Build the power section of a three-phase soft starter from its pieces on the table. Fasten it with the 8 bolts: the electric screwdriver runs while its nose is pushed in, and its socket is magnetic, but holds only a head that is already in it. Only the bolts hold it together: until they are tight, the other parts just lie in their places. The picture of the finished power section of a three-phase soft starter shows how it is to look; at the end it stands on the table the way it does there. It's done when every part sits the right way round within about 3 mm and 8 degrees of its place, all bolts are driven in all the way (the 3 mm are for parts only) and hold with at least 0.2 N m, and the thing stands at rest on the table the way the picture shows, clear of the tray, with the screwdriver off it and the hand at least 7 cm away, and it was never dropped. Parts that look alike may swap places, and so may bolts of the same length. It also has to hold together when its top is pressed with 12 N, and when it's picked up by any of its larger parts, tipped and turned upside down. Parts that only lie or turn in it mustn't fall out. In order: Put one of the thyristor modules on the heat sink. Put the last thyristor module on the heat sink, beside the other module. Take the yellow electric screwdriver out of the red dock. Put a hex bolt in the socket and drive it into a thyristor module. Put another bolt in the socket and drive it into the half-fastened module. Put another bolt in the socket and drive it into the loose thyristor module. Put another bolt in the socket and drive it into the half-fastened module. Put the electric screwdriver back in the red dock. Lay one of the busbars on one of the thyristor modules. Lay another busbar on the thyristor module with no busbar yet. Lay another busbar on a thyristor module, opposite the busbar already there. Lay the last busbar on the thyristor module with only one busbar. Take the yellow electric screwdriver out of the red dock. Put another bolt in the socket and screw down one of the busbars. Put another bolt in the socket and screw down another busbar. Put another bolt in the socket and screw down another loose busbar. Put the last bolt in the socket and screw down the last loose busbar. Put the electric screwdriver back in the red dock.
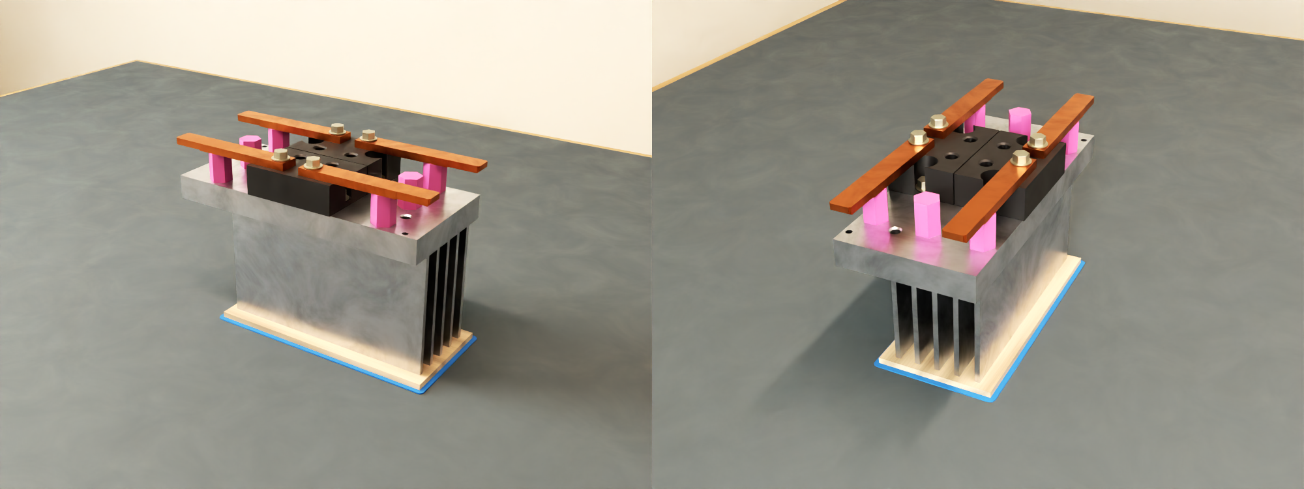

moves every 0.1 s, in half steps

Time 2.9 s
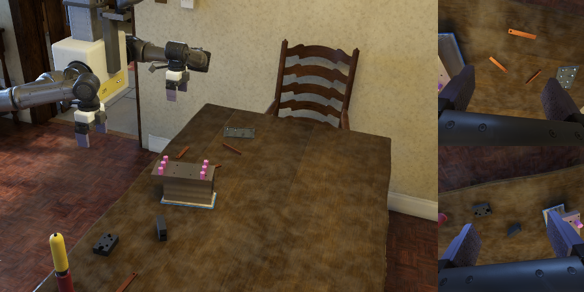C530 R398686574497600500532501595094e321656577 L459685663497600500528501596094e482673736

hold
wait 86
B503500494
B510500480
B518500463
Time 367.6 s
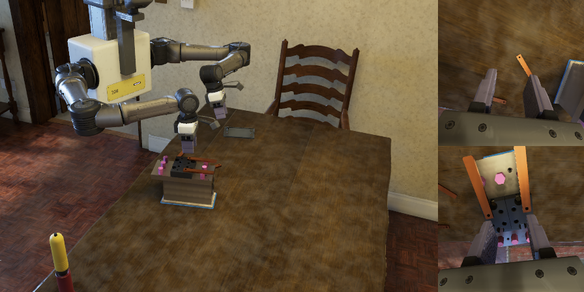C530 R480704589510599495488496401044e397666575 L512707667529595489494490401040e529668746

R433496467494500494500 L492536479504472512500
R437496469494500494500 L492536479503472511500
R440494471496500495500 L492534479503474511500
R437494469497500493500 L492534479503474511500
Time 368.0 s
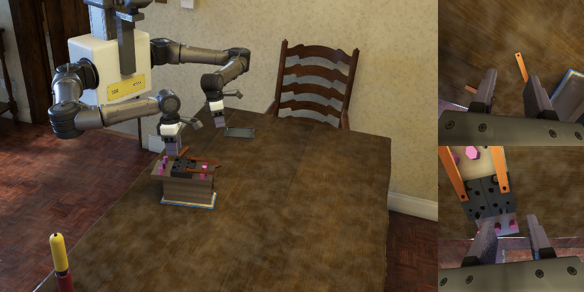C530 R467703583514599491488493401044e382666570 L510714663523597497514493401040e528672739

R434494465495500492500 L491536476503472511500
R436496466494500494500 L490536478502472513500
R441496470495500497500 L491536476500472512500
R438494467496500495500 L492536474500470512500
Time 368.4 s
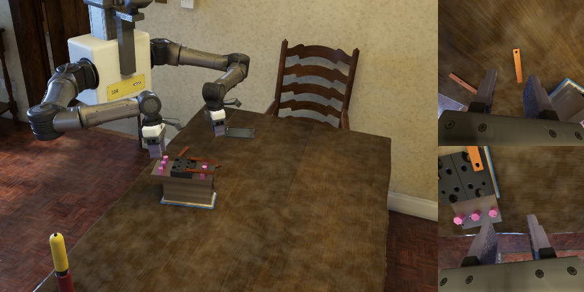C530 R456702577518598488487490401044e367667568 L508721660516599501532496405040e527677733

R432494466494500494500 L490538473499470513500
R434494465494500494500 L490538473499470513500
R441496470496500495500 L491542476497472512500e492522479
R440496469496500495500 L492550474498472511500
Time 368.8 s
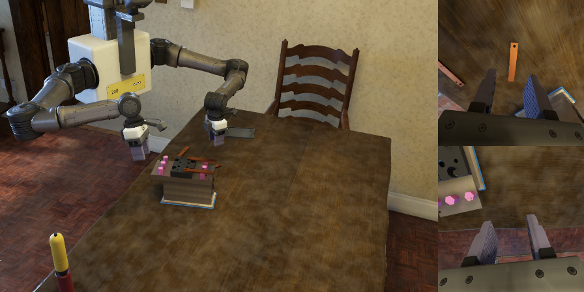C530 R442701569523596484487487402044e351667568 L505731654505600503554500416040e525683729

R433494467494500494500 L492558479497476510500
R435494468494500494500 L494556487499486506500
R439496470496500495500 L499542497
R439496470496500495500 L502520501
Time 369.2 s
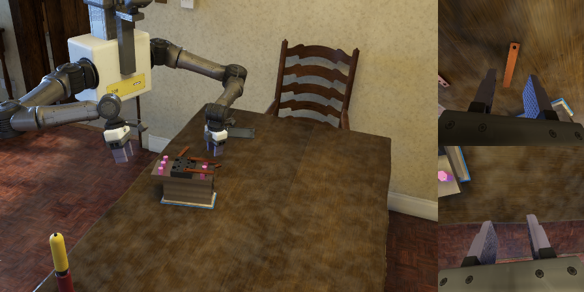C530 R428699563526594481486484402044e336668570 L504741652501600503561502421040e523689726

R435494468494500494500 L500506500
R435494468494500494500
R435494468495500492500
R430492465495500492500
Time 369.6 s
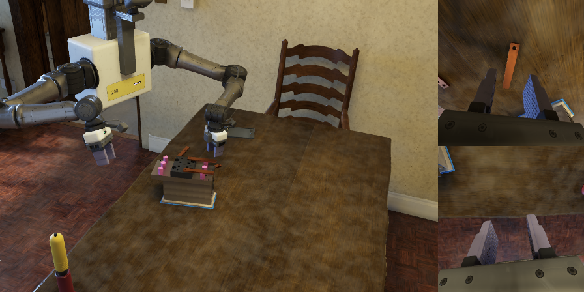C530 R417698557530593477486481403044e321668576 L504741652501600503561501421040e523689727

R428492464494500494500
R441494470494500494500
R458496480
R480498490
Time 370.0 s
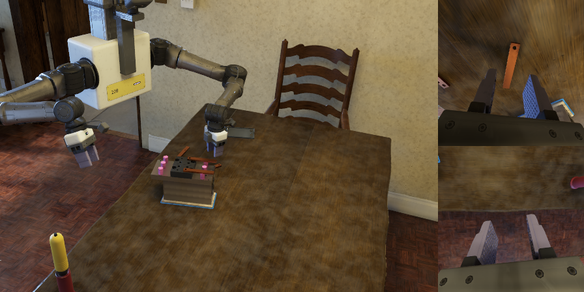C530 R404697551534590474485478404044e308668582 L504741652501600503561501421040e523689727

hold
hold
hold
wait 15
L498504499500500500496
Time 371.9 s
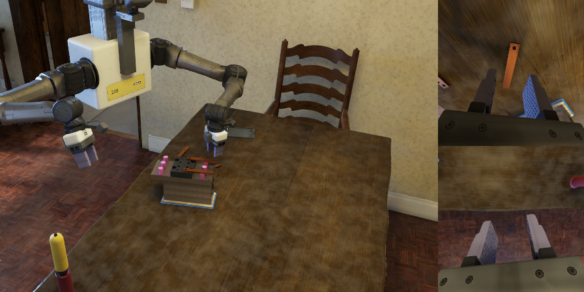C530 R404696550534590474485478404044e308668582 L504741652501600503561501421040e523689727

L492518493
L486536489
L479552485
L479556485
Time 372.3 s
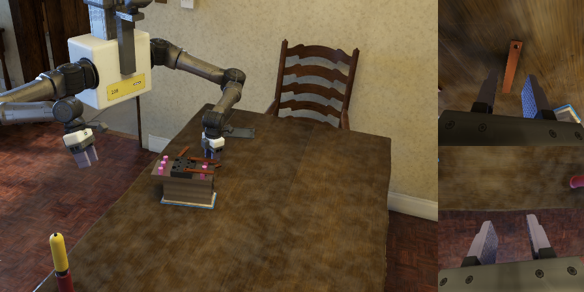C530 R404697550534590474485478404044e308668582 L501749649501600503561502421036e522693724

L486554489498500499500
L493548496
L497536501
L500522500
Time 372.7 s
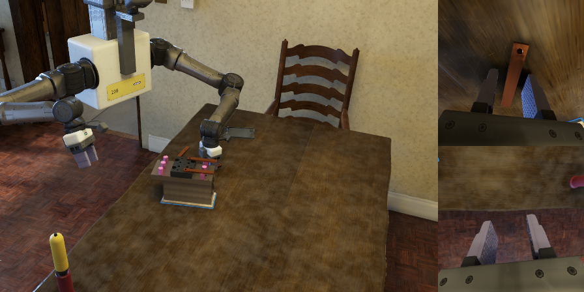C530 R404697550534590474485478404044e308668582 L499758648502600502561501421036e520698722

hold
L500504500
L498500499500500500470
hold
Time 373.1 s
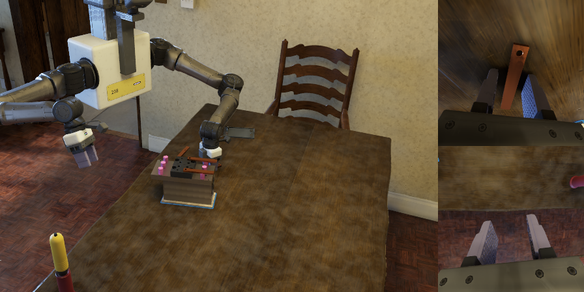C530 R404697550534590474485478404044e308668582 L499759648502600502561501421036e519699722

hold
hold
hold
hold
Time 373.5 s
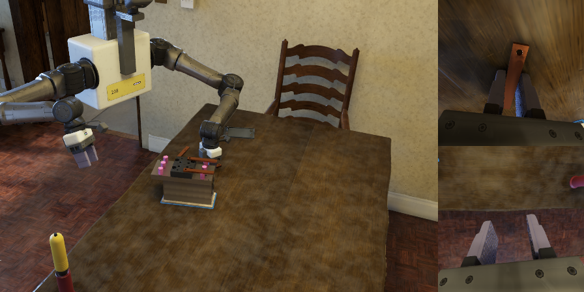C530 R404697550534590474485478404044e308668582 L499758648502600502561501421016e519699722

hold
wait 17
L502498501
L500484500
L500466500
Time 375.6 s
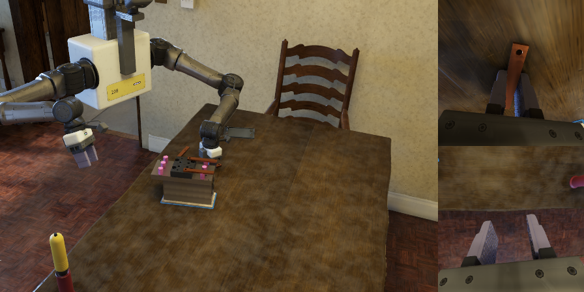C530 R404697550534590474485478404044e308668582 L499758648502600502561501421015e520698722

L498444499
L499432497
L494422494500504500500
L489416491500506500500
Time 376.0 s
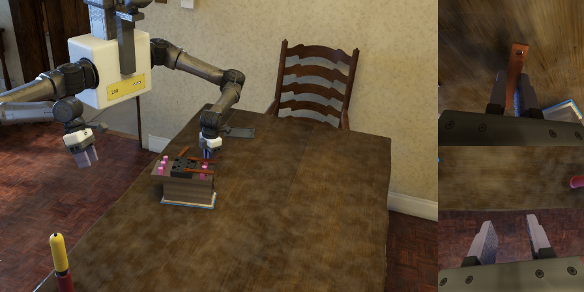C530 R404697550534590474485478404044e308668582 L499744648502600502560500420015e521692722

L485408486500508500500e505448480
L484400481502510501500
L478398475502514501500
L470404468500518500500
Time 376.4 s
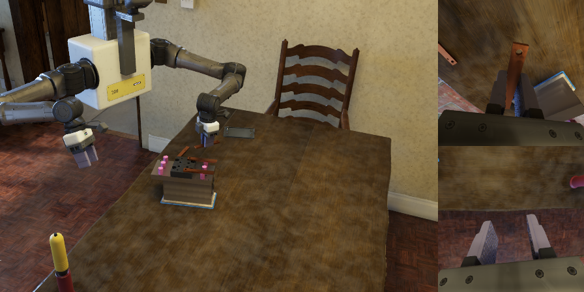C530 R404697550534590474485478404044e308668582 L495725644502600502554501416015e522681717

L460412458500522500500
L453422451500524500500
L451442450500526500500
L452464452500526500500
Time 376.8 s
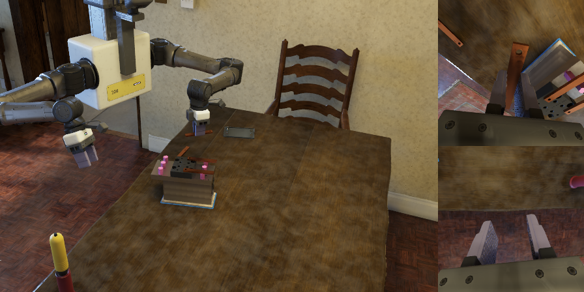C530 R404696550534590474485478404044e308668582 L488710636502600502541501409015e517673705

L455484454500524500500
L455494454500524500500
L456502457500524500500
L456506457499522502500
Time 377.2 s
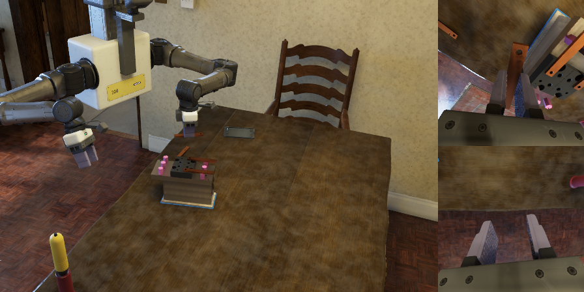C530 R404697550534590474485478404044e308668582 L479707626502600502524501403015e510671695

L457508458497522501500
L457508458498524499500
L457502458500524500500
L457498458500522500500
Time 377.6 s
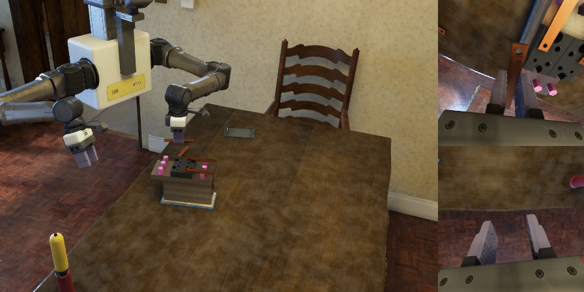C530 R404697550534590474485478404044e308668582 L471708617502600501508501400015e503671686

L461500460500520500500
L465508465498520499500
L477518477
L490528489500506500500
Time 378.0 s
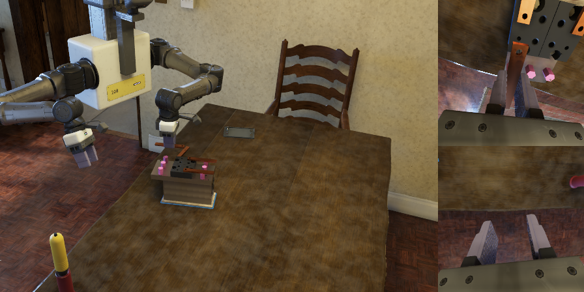C530 R404696550534590474485478404044e308668582 L463710608503600500493501400015e496671679

L500522500
L502510501500500500500
L500500500
hold
hold
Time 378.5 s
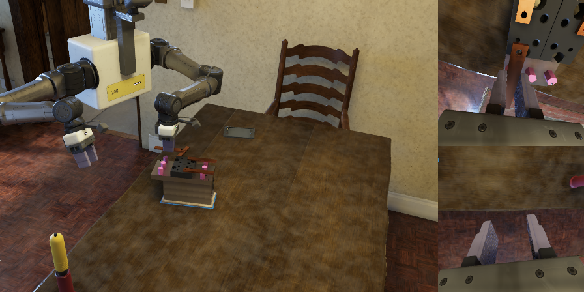C530 R404697550534590474485478404044e308668582 L463713608503600501493501400015e495673679

hold
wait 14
L501508498
L501522498
L501530498500498500500
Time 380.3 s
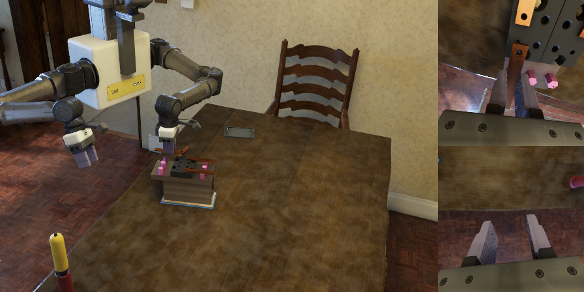C530 R404696550534590474485478404044e308668582 L463715608503600501493501400015e495674679

L500526500
L500520500
L500514500
L500512500
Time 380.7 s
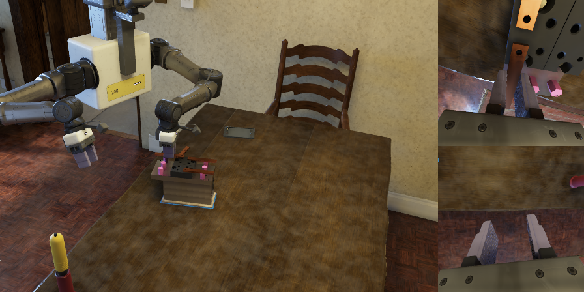C530 R404697550534590474485478404044e308668582 L463719608503600501494501400015e495676679

L500510500
hold
hold
hold
L500500500
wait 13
L500500500500500500514
L500500500500500500513
hold
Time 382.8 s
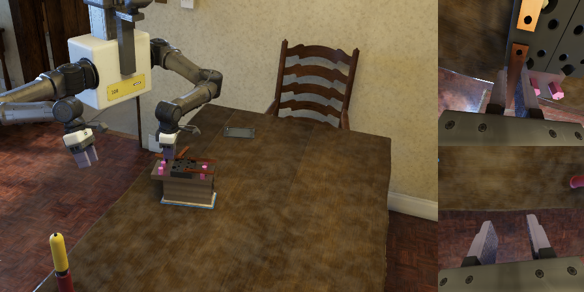C530 R404696550534590474485478404044e308668582 L463721608503600501494501400015e495677679

hold
hold
hold
L500498500
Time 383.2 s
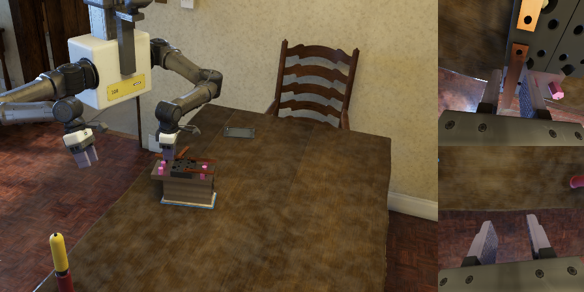C530 R404697550534590474485478404044e308668582 L463721608503600501494501400028e495677679

L500488500
L500474500500500500516
L508460498
L515452498
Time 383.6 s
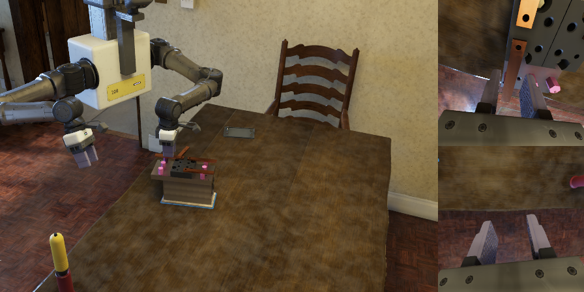C530 R404697550534590474485478404044e308668582 L463717608503600501494501400030e495675679

L524446496
L525448497
L523458497
L516472496
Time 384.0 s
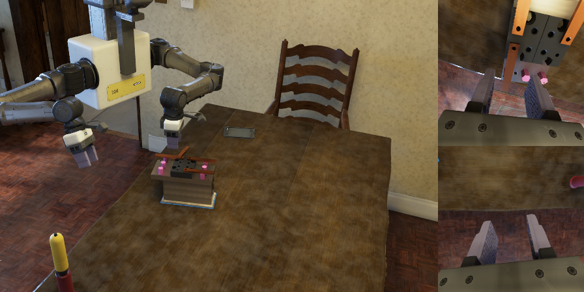C530 R404696550534590474485478404044e308668582 L468706607503600501494501400044e496669680

L508486498
hold
hold
L500500500
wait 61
L500500500500500500496
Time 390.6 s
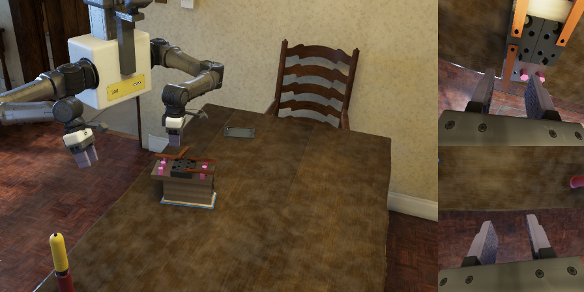C530 R404696550534590474485478404044e308668582 L469704607503600501494501400044e496668680

L500504507500508500500
L500510519500516500500
L498518534500528500500
L497522545500538500500
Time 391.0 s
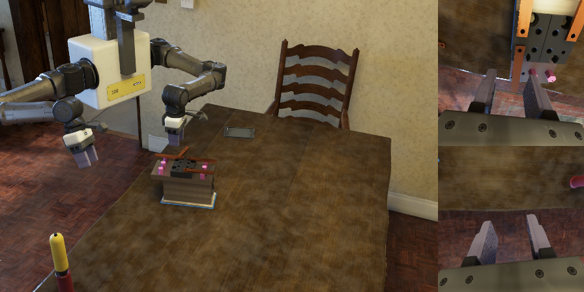C530 R404696550534590474485478404044e308668582 L470706610503600500483501401040e499669682

L497522547500542500500
L498520543500538500500
L497520540502536501500
L497522540502538501500
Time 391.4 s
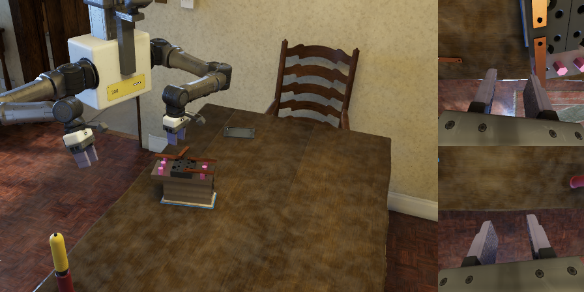C530 R404696550534590474485478404044e308668582 L469711619503600500453501412040e505672688

L499522541500536500500
L500520539500534500500
L498518538500534500500
L497520540500536500500
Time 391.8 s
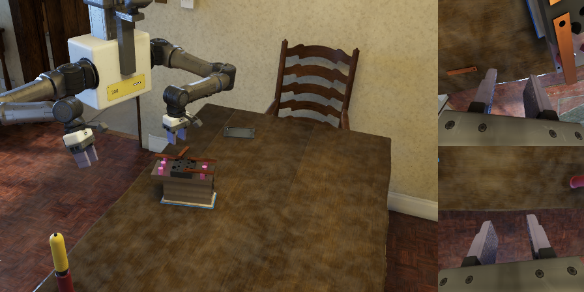C530 R404696550534590474485478404044e308668582 L469715626503600499432501426040e509675694

L497520540500536500500
L498520538502534501500
L498518538502534501500
L499520541500536500500
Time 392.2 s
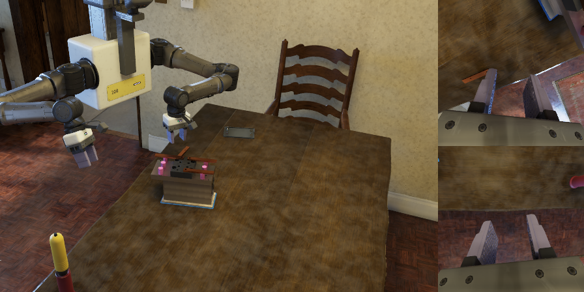C530 R404696550534590474485478404044e308668582 L468719634502600498416501446040e513677699

L498520543500538500500
L497522540500536500500
L496520537500536500500
L496520537500534500500
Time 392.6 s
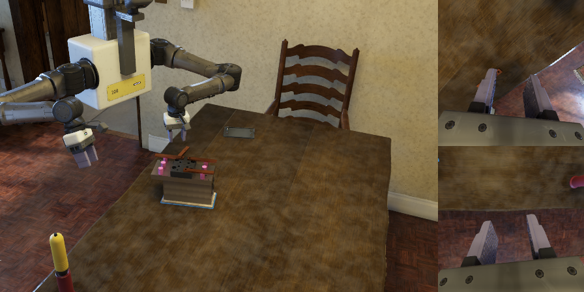C530 R404696550534590474485478404044e308668582 L467723640502600497406501466040e516679705

L499520541502536501500
L498522543502538501500
L499520541500536500500
L498518538500532500500
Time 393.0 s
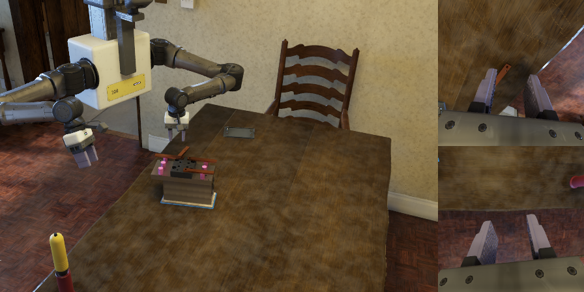C530 R404696550534590474485478404044e308668582 L466727649501600497400501495040e519682711

L499520541500536500500
L498524546500542500500
L499534548500542500500
L498546546500538500500
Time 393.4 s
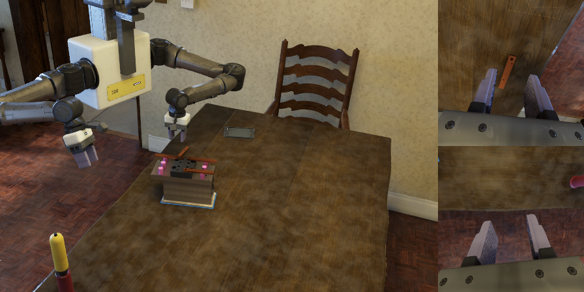C530 R404696550534590474485478404044e308668582 L465732656500600497402501520040e521684717

L496548530502526501500
L497542512
L500528500500502500500
hold
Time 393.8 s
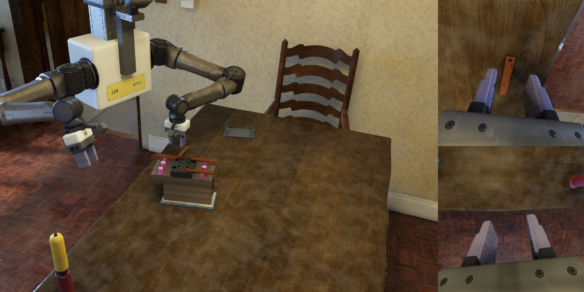C530 R404696550534590474485478404044e308668582 L464741660500600498405500531040e522689720

hold
L500500500
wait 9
L500500500500500500496
L502510504
L504526512
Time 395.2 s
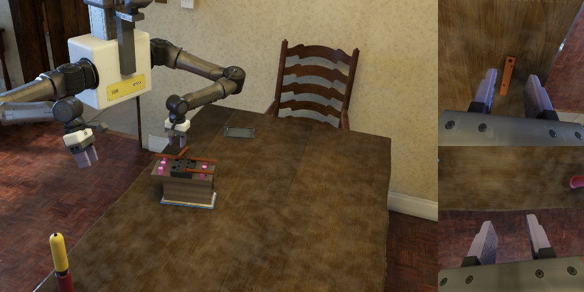C530 R404696550534590474485478404044e308668582 L465742660500600497405500531040e522689721

L508542521500502500506
L512552526
L512556523
L507552516
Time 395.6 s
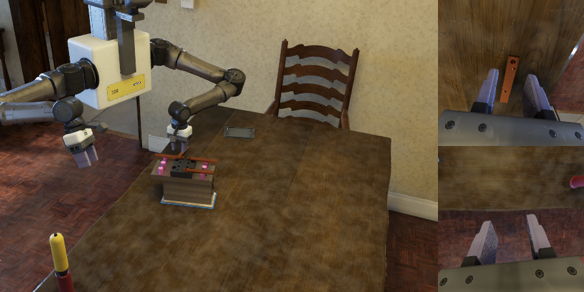C530 R404697550534590474485478404044e308668582 L467751664499600497405500532036e522695726

L502542508
L501530503e497510501
L500518500
hold
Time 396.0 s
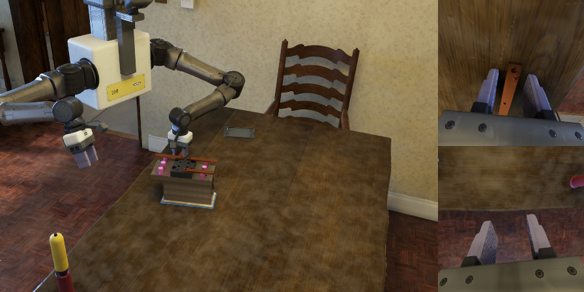C530 R404697550534590474485478404044e308668582 L467758665500600497405500532036e521698727

hold
L500500500500500500470
hold
hold
hold
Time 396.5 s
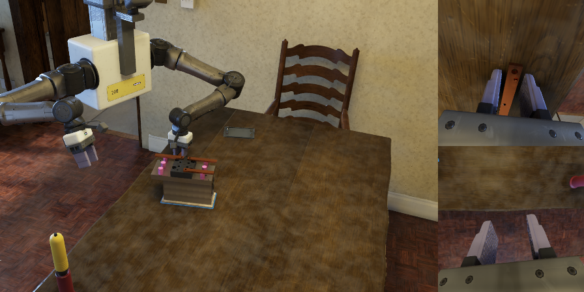C530 R404696550534590474485478404044e308668582 L467758665500600497405500532024e521698727

hold
hold
hold
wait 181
R508500507501498498497 L500490500
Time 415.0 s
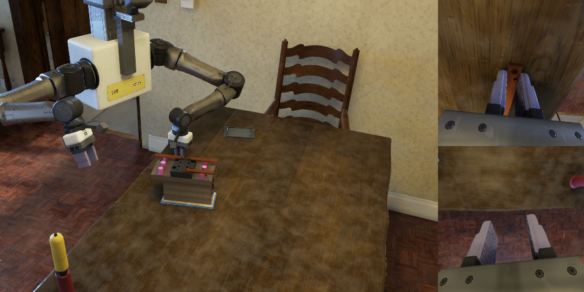C530 R404696550534590474485478404044e308668582 L467758665500600497405500532016e521698727

R519498518503492495500 L500472500
R537494539507482492507 L500450500
R553490555511474490500 L501434498497500501500
R561488562513472489500e529492482 L505430491484502507500
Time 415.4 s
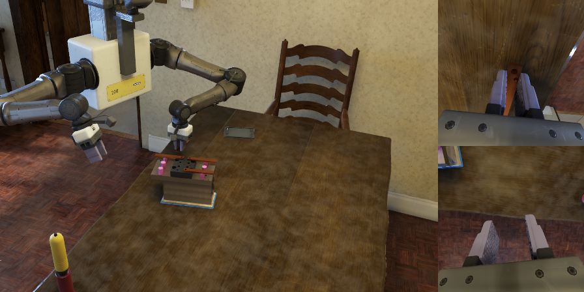C530 R411695558541590482495483402041e311669581 L467750665499600496405501532016e523693727

R557490557513474489500 L510434483468502514500
R554490553512476488500 L513444478458500519500
R555492556512474488500 L512456477457500521500
R555488556511474490500 L509462477461500519500
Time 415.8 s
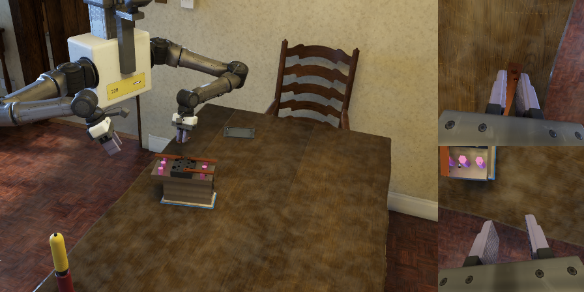C530 R422693570549587498512491401041e317668577 L469737661488595471405498532016e526690740

R551488551511476490500e536496482 L510466480466500517500
R549490550511476490500 L509468482467500515500
R553490555511474490500 L510466480465500516500
R553490555511474490500 L510468483464500518500
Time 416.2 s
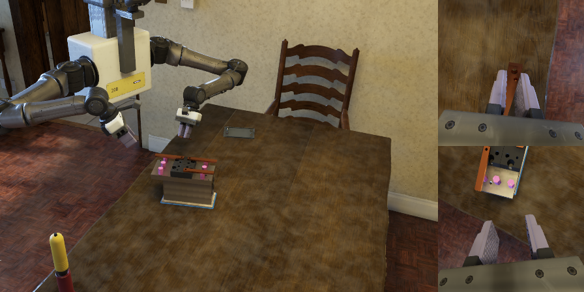C530 R435690583554582516531497405041e326668573 L471728657476581447406494534016e526691751

R549488550511478490500e541498485 L510466483466500517500
R545490550511478490500 L509466485467500515500
R550490553512474488500 L509466482465498516500
R553490555513474489500 L510466483465498516500
